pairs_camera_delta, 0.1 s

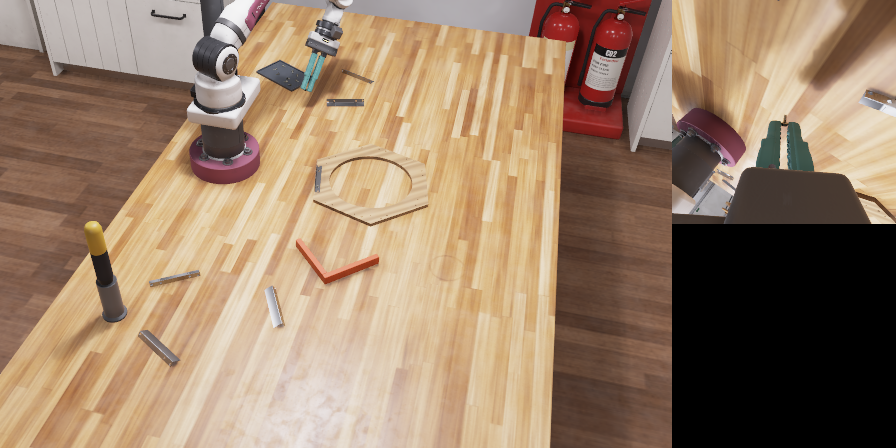R -77 -369 1977, -35 93 13, 90 30 30, 6. Camera 1107, 2 -75 -66

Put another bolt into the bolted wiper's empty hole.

position x=+18 y=+31 z=-37 rotation rx=-11.3 ry=+10.1 rz=+11.6 grip=-6
